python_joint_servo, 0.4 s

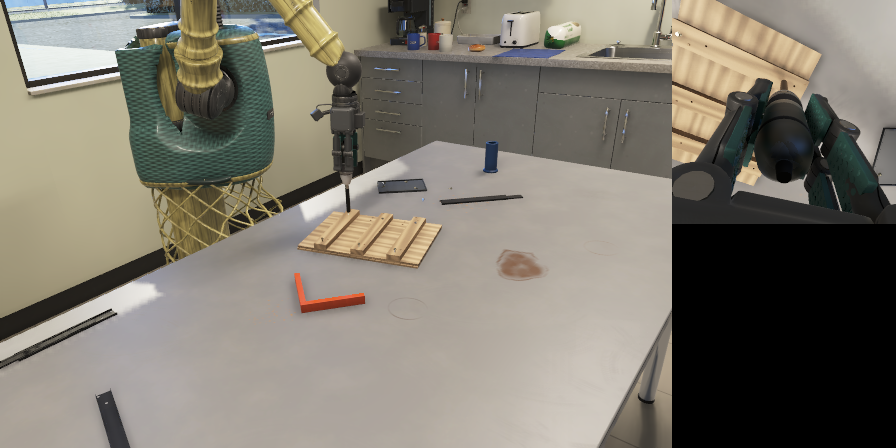R joints 164 21 -14 125 -27 -39 6, 545 -421 935, -4 -1 -100, 7 100 -1, 33. Torso joints 528. Base. Camera 831 -1717 1374, -22 88 -42, 98 21 -6
arm.servo_j([2.858, 0.361, -0.239, 2.175, -0.463, -0.677, 0.108])
arm.gripper.move(0.033)
torso.move(0.528)
base.move(0.000, 0.000, 0.000)

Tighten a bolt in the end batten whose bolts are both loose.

arm.servo_j([2.865, 0.399, -0.213, 2.174, -0.539, -0.698, -0.025])
arm.gripper.move(0.023)
